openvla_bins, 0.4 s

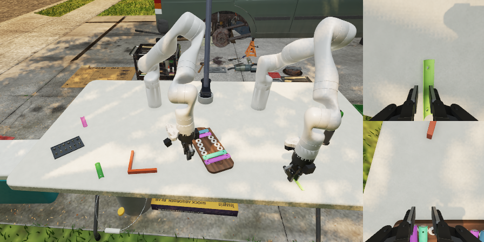R 27 142 954, 7 77 63, -33 -58 74, 30. L 475 233 904, 3 78 62, 97 -17 16, 20. Camera 790, -3 -78 -62

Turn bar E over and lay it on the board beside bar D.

128 128 128 128 128 128 89 130 126 127 128 128 128 59
